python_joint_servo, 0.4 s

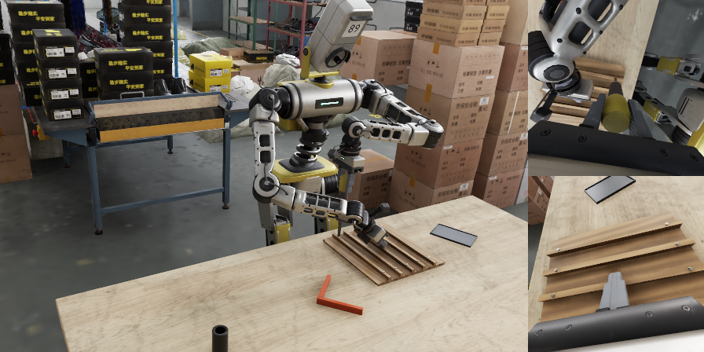R joints 38 20 -69 82 75 -48 131, 401 68 37, -1 70 -71, 100 2 1, 0. L joints 76 10 -85 116 78 -96 13, 284 -33 217, 0 -4 -100, -100 2 0, 36. Torso joints 466. Base. Camera 1486 -1018 897, -80 45 -39, 47 88 5
right.servo_j([0.669, 0.345, -1.209, 1.425, 1.312, -0.838, 2.278])
right.gripper.move(0.000)
left.servo_j([1.319, 0.180, -1.479, 2.028, 1.355, -1.681, 0.230])
left.gripper.move(0.036)
torso.move(0.466)
base.move(0.000, 0.000, 0.000)

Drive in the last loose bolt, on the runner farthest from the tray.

right.servo_j([0.669, 0.339, -1.214, 1.412, 1.308, -0.839, 2.278])
left.servo_j([1.310, 0.183, -1.490, 2.027, 1.341, -1.673, 0.225])
left.gripper.move(0.000)
